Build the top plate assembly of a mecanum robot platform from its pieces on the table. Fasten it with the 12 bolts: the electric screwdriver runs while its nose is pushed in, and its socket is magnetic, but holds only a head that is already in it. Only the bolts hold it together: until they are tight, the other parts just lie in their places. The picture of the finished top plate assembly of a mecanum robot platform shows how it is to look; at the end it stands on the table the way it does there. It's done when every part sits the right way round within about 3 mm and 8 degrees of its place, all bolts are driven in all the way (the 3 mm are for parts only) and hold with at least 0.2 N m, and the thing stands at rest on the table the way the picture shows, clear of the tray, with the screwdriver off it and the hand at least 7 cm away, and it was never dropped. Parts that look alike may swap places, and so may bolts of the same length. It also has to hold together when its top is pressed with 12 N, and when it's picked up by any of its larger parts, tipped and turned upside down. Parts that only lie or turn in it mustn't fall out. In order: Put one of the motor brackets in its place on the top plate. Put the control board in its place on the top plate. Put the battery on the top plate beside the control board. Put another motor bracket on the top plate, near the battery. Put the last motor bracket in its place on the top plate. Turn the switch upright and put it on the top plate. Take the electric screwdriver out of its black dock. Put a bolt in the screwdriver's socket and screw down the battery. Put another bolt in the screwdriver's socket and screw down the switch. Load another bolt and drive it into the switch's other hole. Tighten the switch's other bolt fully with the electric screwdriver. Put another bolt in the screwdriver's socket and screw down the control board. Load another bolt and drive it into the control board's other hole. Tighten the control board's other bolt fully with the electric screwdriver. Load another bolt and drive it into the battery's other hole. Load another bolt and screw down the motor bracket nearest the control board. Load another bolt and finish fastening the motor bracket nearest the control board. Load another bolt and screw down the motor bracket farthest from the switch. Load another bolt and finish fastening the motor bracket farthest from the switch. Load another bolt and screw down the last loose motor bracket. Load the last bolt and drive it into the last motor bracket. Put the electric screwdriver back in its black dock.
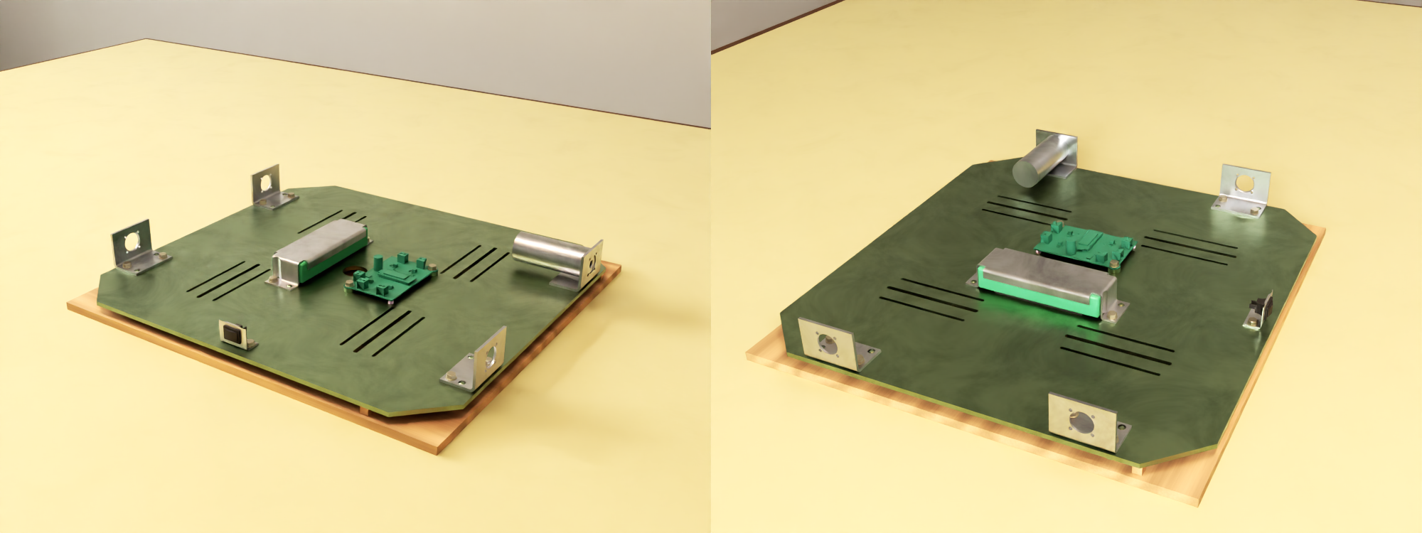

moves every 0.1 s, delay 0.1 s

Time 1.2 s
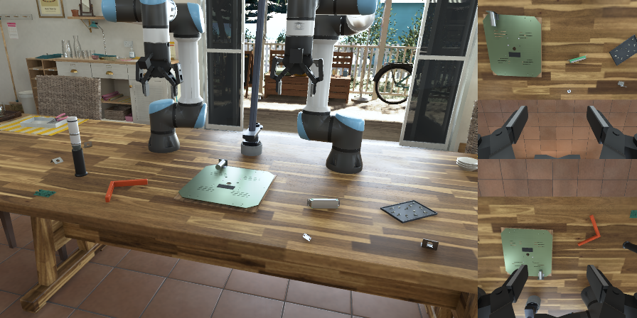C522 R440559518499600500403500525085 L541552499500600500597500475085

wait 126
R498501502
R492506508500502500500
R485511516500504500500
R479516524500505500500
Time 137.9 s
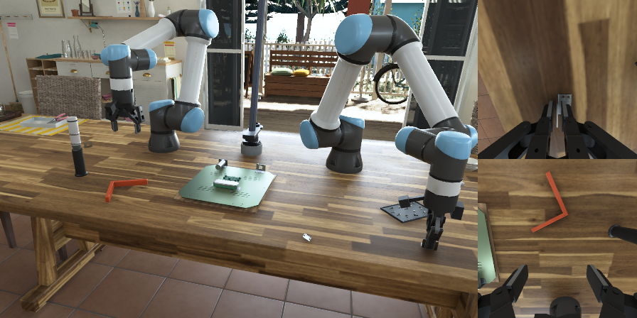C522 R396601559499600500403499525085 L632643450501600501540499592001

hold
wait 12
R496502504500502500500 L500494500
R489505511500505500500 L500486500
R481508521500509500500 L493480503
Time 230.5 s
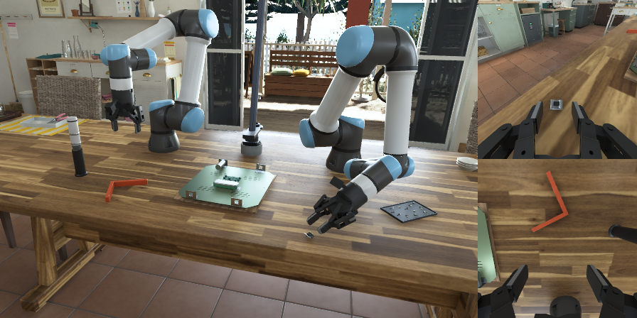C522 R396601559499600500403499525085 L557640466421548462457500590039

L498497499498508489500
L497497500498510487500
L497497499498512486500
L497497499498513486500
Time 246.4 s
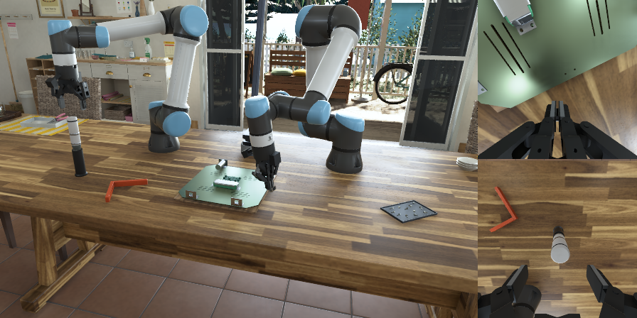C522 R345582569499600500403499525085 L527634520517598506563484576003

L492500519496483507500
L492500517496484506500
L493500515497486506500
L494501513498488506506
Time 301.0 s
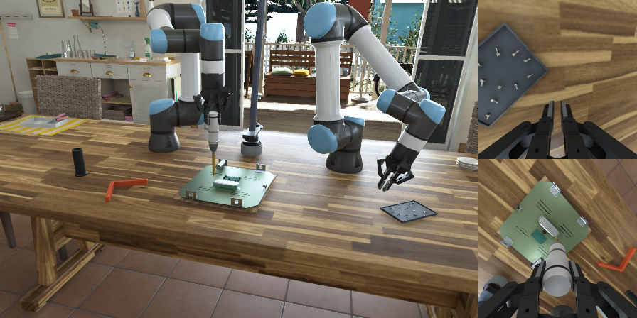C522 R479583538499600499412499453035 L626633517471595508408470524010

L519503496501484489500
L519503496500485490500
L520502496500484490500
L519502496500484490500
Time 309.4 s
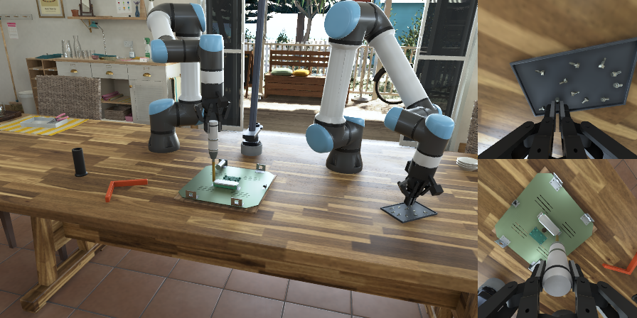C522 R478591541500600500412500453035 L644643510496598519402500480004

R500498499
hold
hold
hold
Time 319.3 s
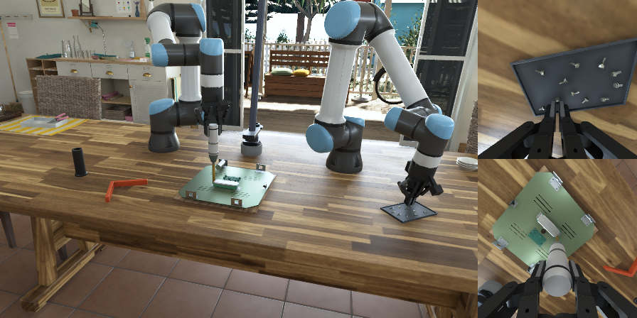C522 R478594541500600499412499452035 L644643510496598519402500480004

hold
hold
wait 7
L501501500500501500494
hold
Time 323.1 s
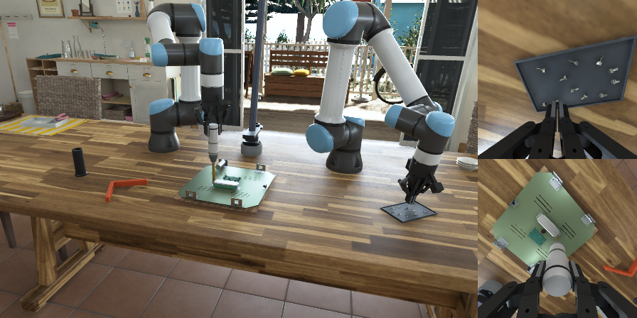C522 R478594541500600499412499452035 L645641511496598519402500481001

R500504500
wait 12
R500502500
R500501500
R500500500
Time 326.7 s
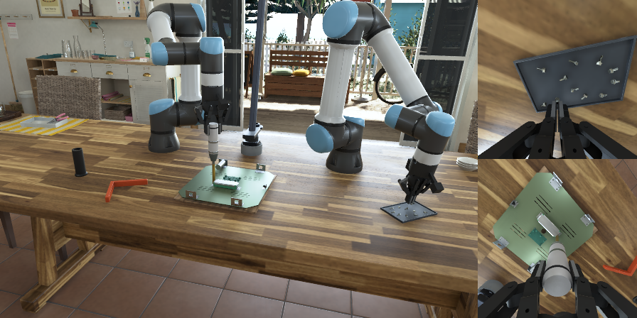C522 R478593541500600499412499453035 L645641511496598519402500481001

hold
hold
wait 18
R500499500 L499495500
R500496500 L498487500500501501500
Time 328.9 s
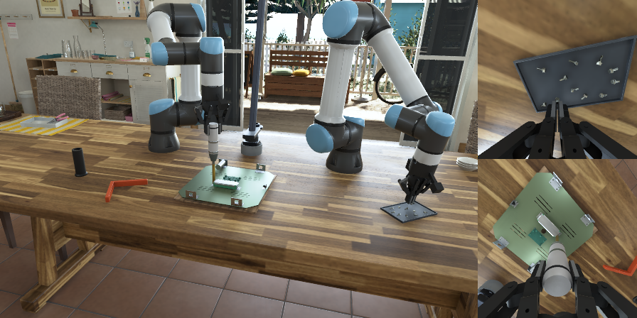C522 R478593541500600499412499453035 L644641511496598519402500481001

R500490500 L494484501500505504500
R501480500 L486488503501510508500
R509475499 L481495504501513511500
R526476497 L480497504500514512500
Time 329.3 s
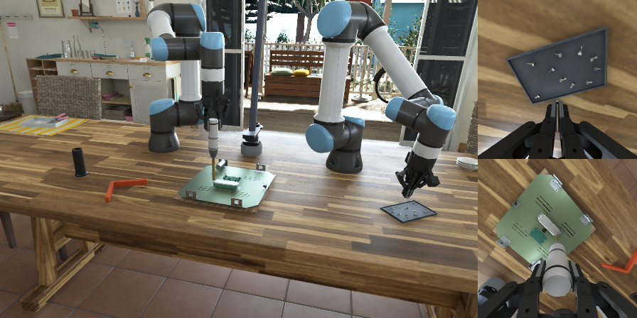C522 R479588541499600499412499453035 L640636511491598520401493491001

R539480495 L480498504499514512500
R546482494 L479498505499515512500
R547484494 L478499505499514513500
R548485494 L478498505498514513500
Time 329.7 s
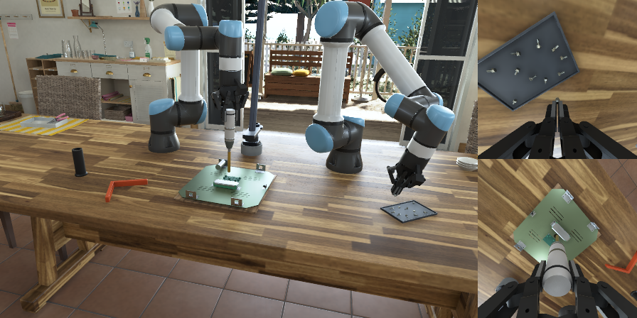C522 R498579539499600499412498453035 L630635514477595523405473515001

R546487494500501499500 L478497505498514513500
R547487494 L478497505497514513500
R548487494 L479498505497513513500
R547487493499500499500 L478498505497513513500
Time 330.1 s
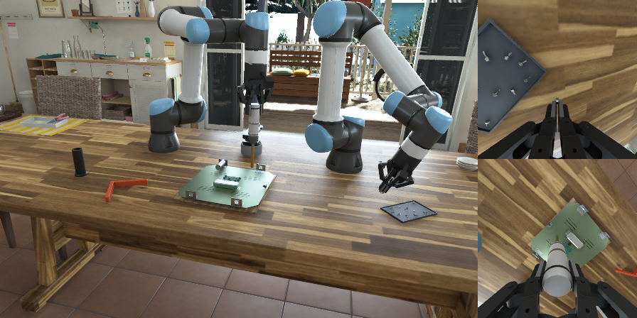C522 R516574537499600500412499453035 L622634516467591524415460534001

R546488493 L478498504496513514500
R546488495 L478498504496513514500
R546489496 L477498505496512514500
R541490495500501499500 L477498506495512514500
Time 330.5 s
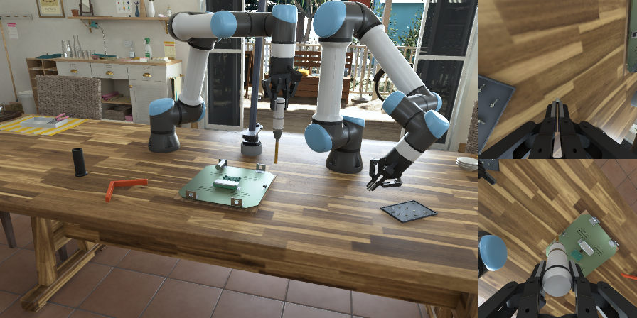C522 R536569535499600499411499454035 L612633518455585527432447552001

R534494495 L477498505494512514500
R522500496 L477498504494511514500
R510506498 L477497505494511514500
R502507499 L477497506493510514500
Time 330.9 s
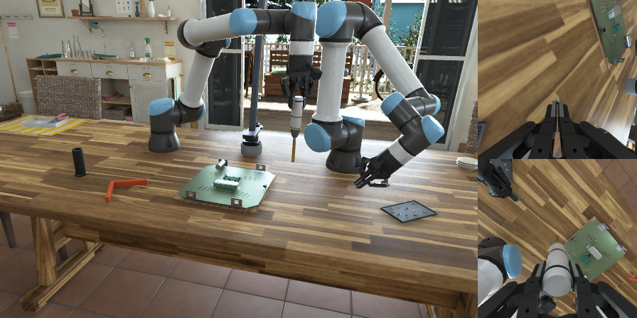C522 R549568533499600499411499454035 L602632520443577529454441567001

R500506499 L476497506492510515500
R499504499 L476498506492510515500
L477499506492509514500
R500500500 L476498506492508514500
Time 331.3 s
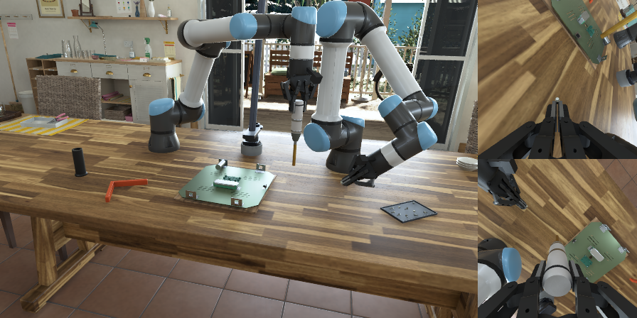C522 R549571533500600499411499454035 L590631522431566530481444580001

L474497506491508515500
L475498506491508514500
L475498507491507514500
L475498507490506515500
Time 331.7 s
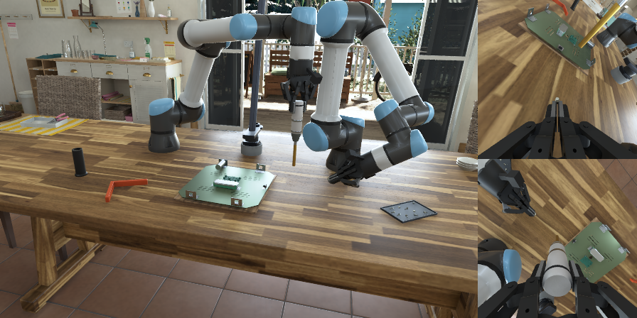C522 R549571533500600499411499454035 L581630525424557531500452588001

L474498507489505515500
L474497506489505514500
L473497506488504514500
L473497506488503514500
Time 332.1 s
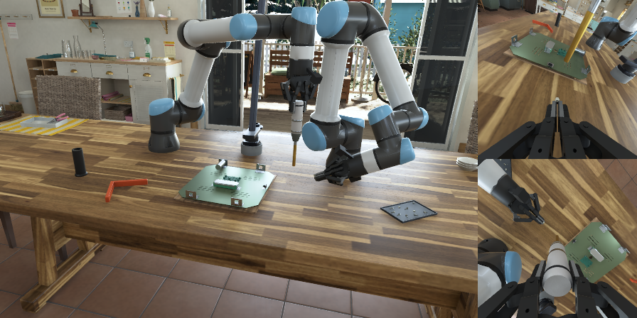C522 R549571533500600499411499454035 L568629528415543529518471594001

L473497506488503514500
L475497506488502513500
L479497505490501511500
L484498504492500508500
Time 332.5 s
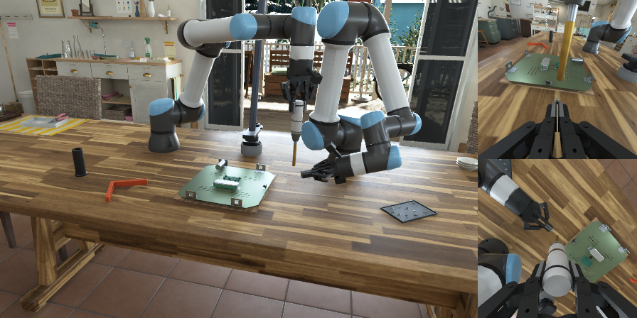C522 R549571533500600499411499454035 L558628530409532527525490596001

L489498503495500505500
L492499502497500504500
L495499501498500502500
L498500501498500501500
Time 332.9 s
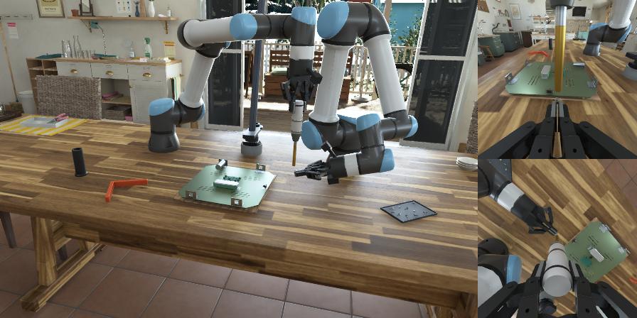C522 R549571533500600499411499454035 L553627531407527525525499597001

L499500501
hold
hold
hold
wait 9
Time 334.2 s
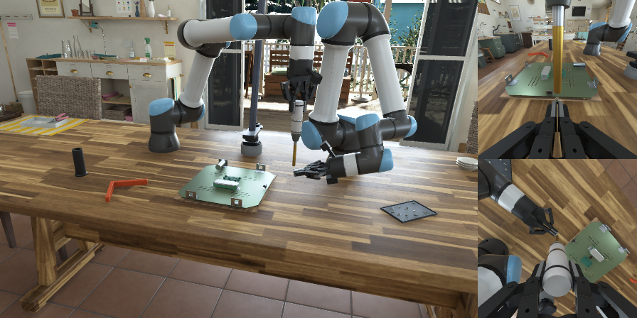C522 R549571533500600499411499454035 L553627531407527524525500597001

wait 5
R500502500
R499504500
R499505500
R499503500
R500502500
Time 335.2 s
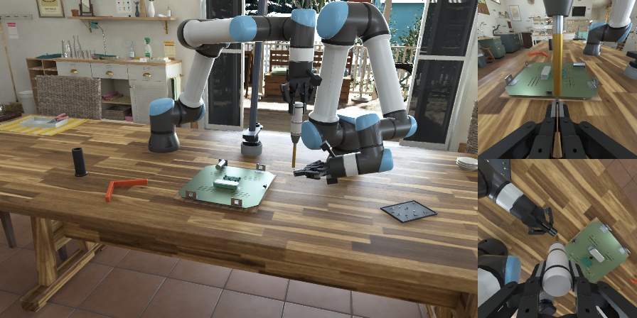C522 R549573533500600499411499454035 L553627531407527524525500597001

R500501500
R501501500
hold
R501500500
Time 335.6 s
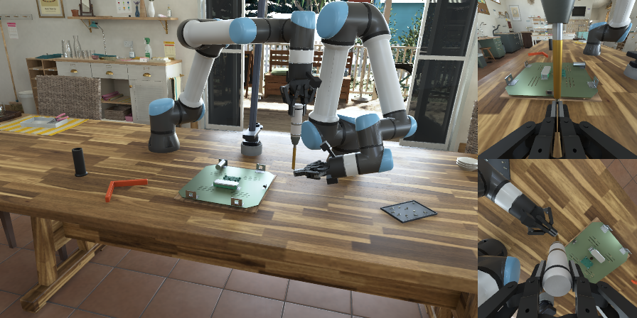C522 R549574533500600499411499454035 L553627531407527524525500597001

R502500500 L500499500
R502501499
R502501499
L500499500500500501500
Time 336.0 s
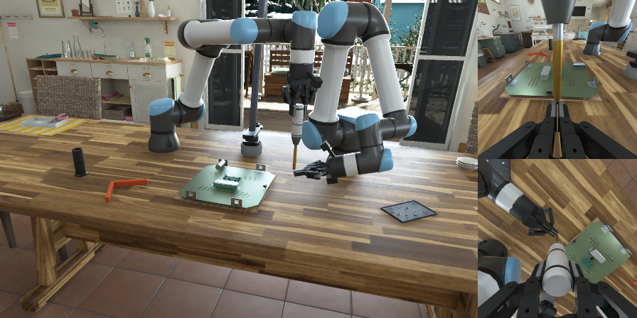C522 R550574533500600499411499454035 L553627531407528524525500597001

R501499500
hold
hold
hold
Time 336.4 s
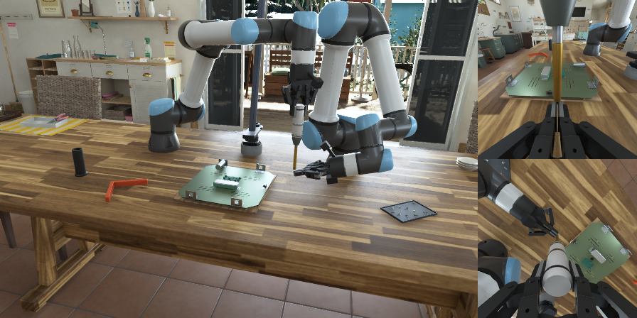C522 R550574533500600499411499454035 L553627531407527524525500597001

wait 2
R500500500500502499500
R500500500500505499500
R501500500500510500500
R501500500500515500500
R500500500500517499500
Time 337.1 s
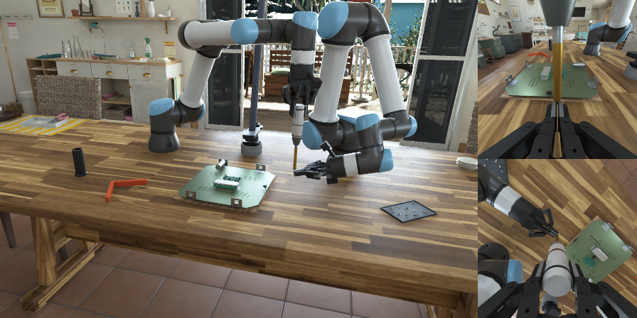C522 R550574533499600499408499462035 L553627531407527524525500597001

R500500500499519499500
R501500500500519500500
R500500500500519500500
R500500500500519499500
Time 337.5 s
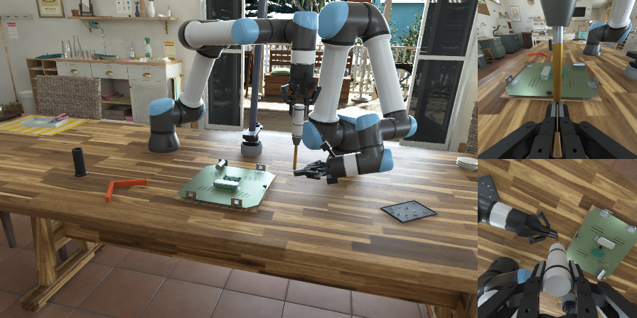C522 R550574533499600499401499488035 L553627531407527524525500597001

R500500500499518499500
R500500500500518500500
R500499500500519500500
R500499500500519500500
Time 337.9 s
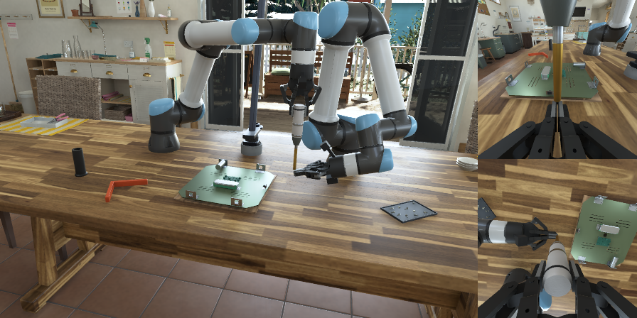C522 R550574533499600499401499516035 L553627531407527524525500597001

R500499500499519500500
R500499500499518500500
R500499500500518500500
R500500500500519500500 L501500500500500499500
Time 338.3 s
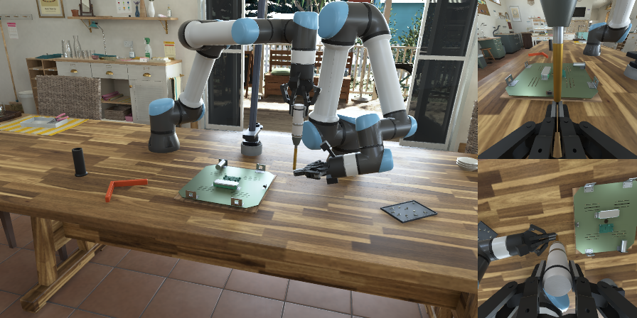C522 R550574533499600499410500543035 L553627531407527524525500597001

R500500500500519500500 L501500500500500498500
R500499500500518500500 L500499500499500496500
R500500500500518500500 L500498500498500494500
R500500500500518500500 L501498499498500493500
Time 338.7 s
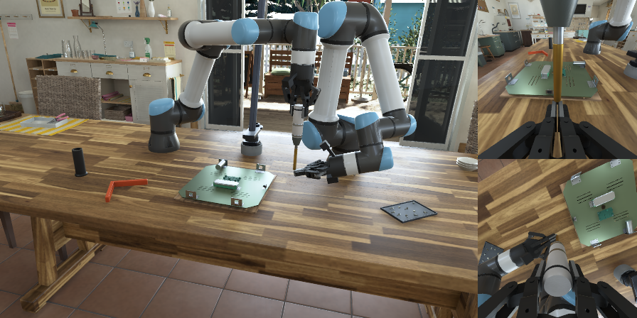C522 R550574532499600499425500566035 L553627531408530524525500597001

R500500500500515500500 L501498499499500494500
R499500500500512500500 L501498499498500494500
R499500500500508500500 L501499500498500495500
R499501500500505500500 L501499500499500497500
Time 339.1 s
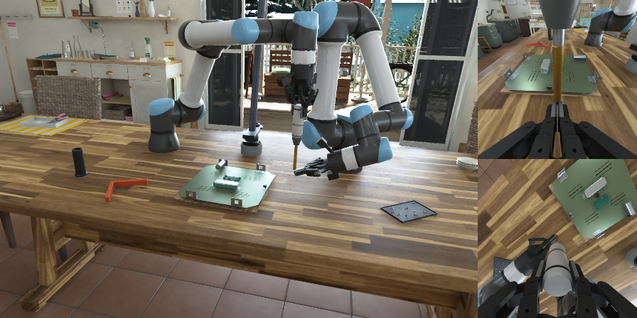C522 R550574532499600499443500582035 L553626531411540523526500597001

hold
R500500500500501501500
L500499500500500500500
hold
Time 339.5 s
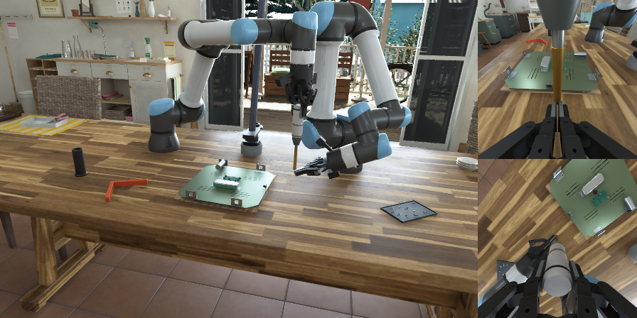C522 R550574532500600499447501585035 L553626531413543523525500597001

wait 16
L501500500500500500514
L501500500500500500512
hold
R499500500
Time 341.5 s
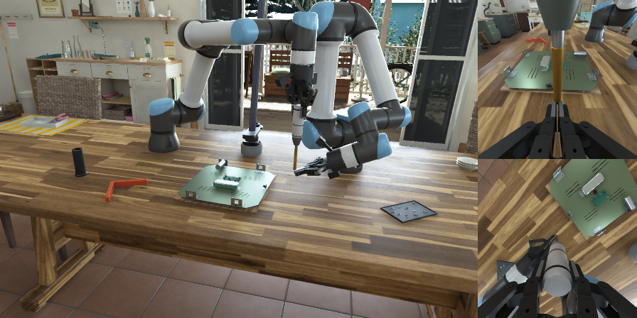C522 R550574532500600499447501585035 L553626531413543523526500597001

hold
hold
hold
hold
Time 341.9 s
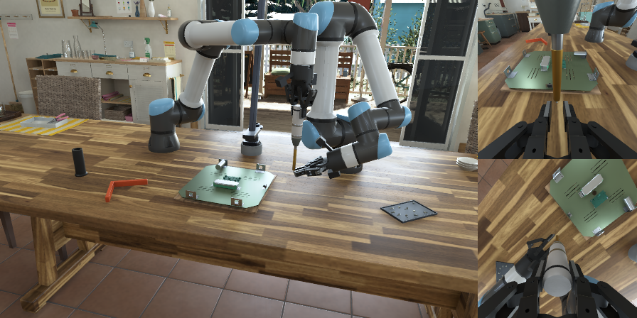C522 R550575532499600499447500585035 L554626531413543523526500597018

hold
R500495500
R499492500
R488494501 L501499499
R475499502 L505498498500500499492
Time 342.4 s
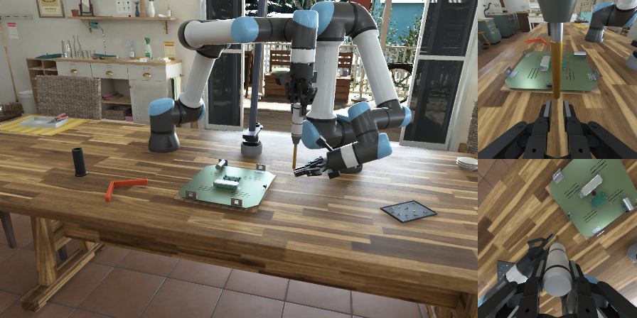C522 R548573533499600499447500585035 L554626531413543523526500597018

R464506503 L515496496501499497500
R458512503 L526495493502498495500
R458514502 L536498490504497490500
R463512503 L542502488506496485500
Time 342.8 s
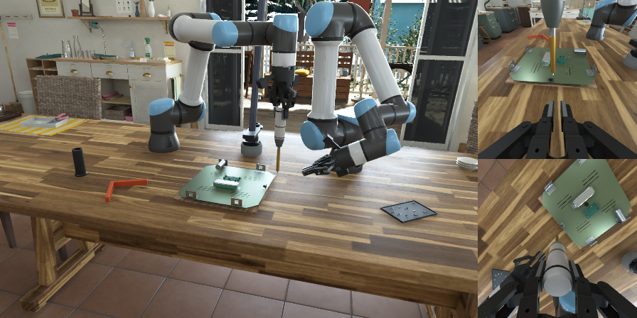C522 R533577533499600499447500585035 L562625529415547522523497597010

R472509503 L544504487507495483500
R482506502 L542505486506494483500
R491505501 L541505486505493483500
R497504501 L540505487505492483500
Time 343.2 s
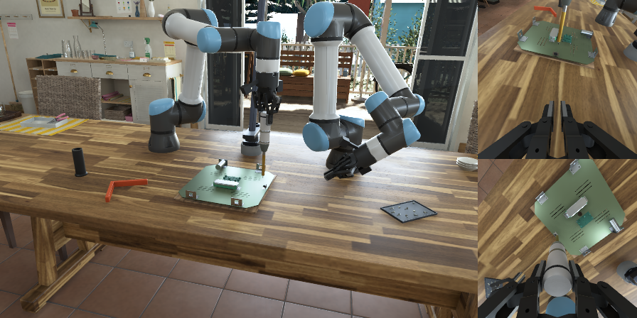C522 R522581534499600499447500585035 L580626523426564520512484598010

R500504501 L539506488505491484500
R500503500 L537506489505491484500
L536505489504490484500
L535505489503489484500
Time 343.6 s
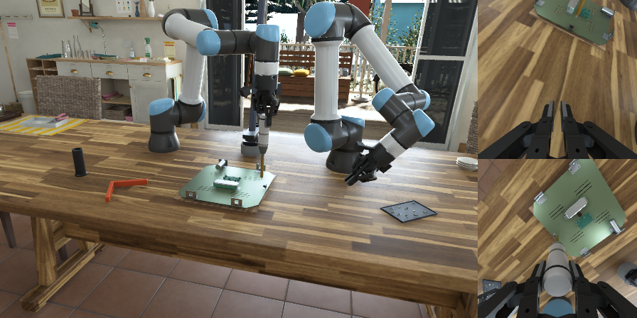C522 R522583534499600499447500585035 L597629518440578516494475597010

L535505489503489485500
L535505489503488485500
L534504489502488485500
L534504489502487485500
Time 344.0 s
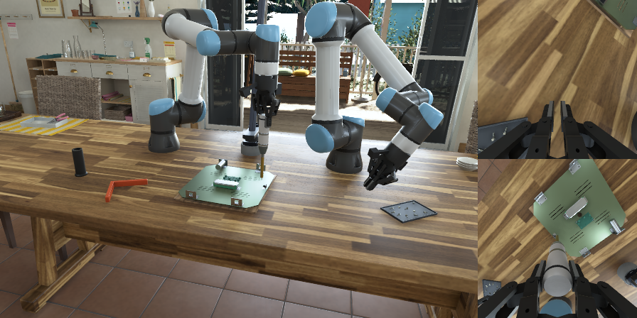C522 R522583534499600499447500585035 L612631514455589511472475592010

L533503490501487486500
L532503490501487486500
L532503490501486486500
L532504490500486486500
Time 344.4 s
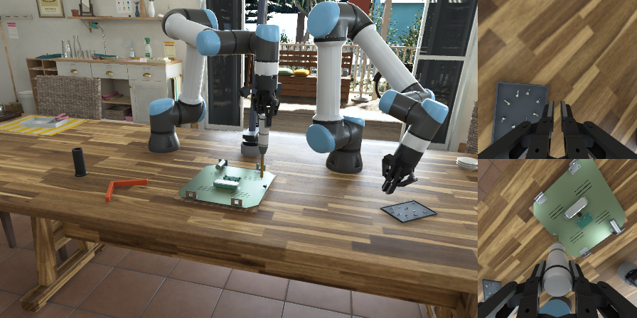C522 R522583534499600499447500585035 L626632510472596506450480584010

L532504491499486487500
L532504491499486487500
L529503491499487488500
L526503492499488489500
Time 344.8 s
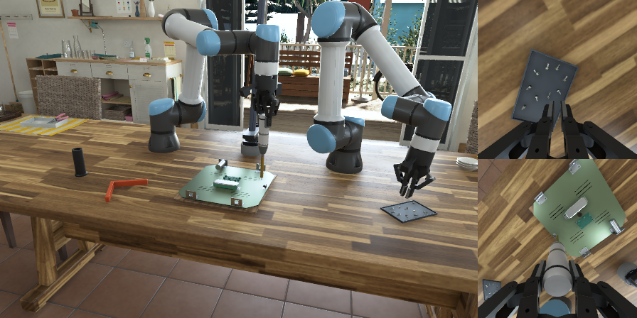C522 R522583534499600499447500585035 L641634505491600501429493570010

L520504494499490492500
L514505496499493494500
L508506497499496496500
L503507498
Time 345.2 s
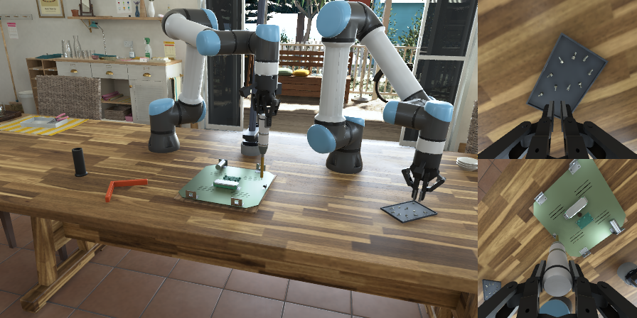C522 R522583534499600499447500585035 L648636504499600500421500562010

L500505499
L499503500
hold
L500501500
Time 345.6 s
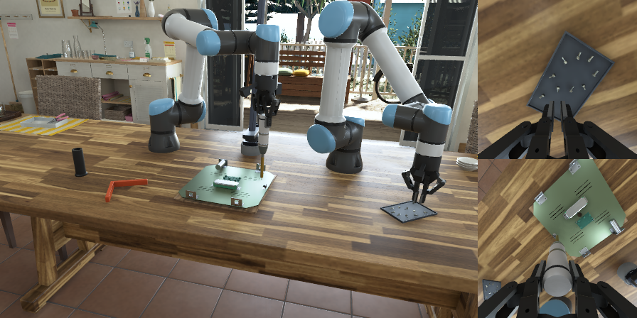C522 R522583534499600499447500585035 L648637503500600500421500562010

hold
hold
hold
hold
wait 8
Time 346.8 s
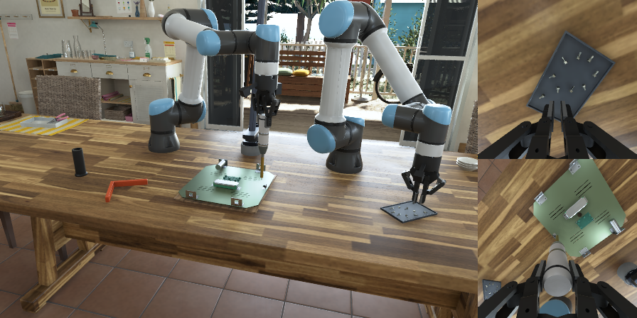C522 R522583534499600499447500585035 L648637503500600500421500562010

hold
hold
hold
hold
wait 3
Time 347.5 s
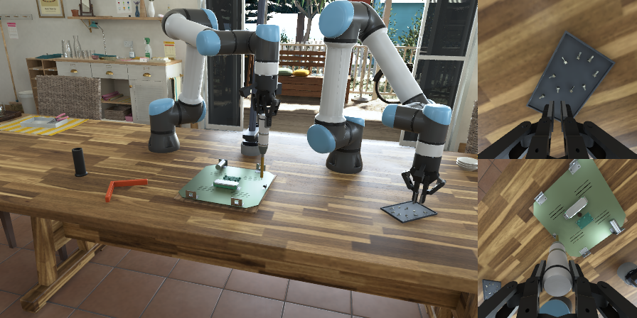C522 R522583534499600499447500585035 L648637503500600500421500562010

hold
hold
hold
hold
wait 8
